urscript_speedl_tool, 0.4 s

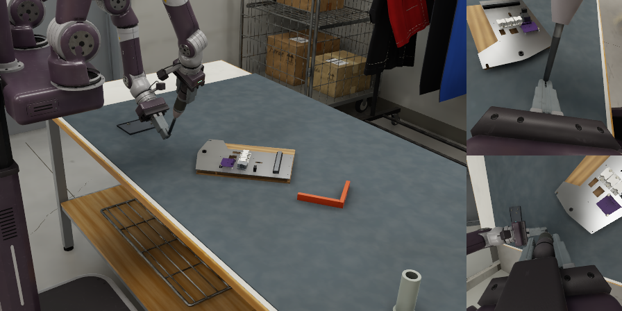R -130 612 1622, -13 85 51, 67 46 -59, 36. L -203 780 1690, 51 66 -55, -73 0 -68, 2. Base. Camera 845, 1 45 89, 100 -2 0

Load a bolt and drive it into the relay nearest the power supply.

speedl(in_tool([0.000, 0.000, 0.000, 0.00, 0.00, 0.00]), a=5) # right
rq_move(184) # right
speedl(in_tool([-0.002, 0.001, 0.001, 0.00, 0.00, 0.00]), a=5) # left
rq_move(212) # left
set_base([0.000, 0.000, 0.000])
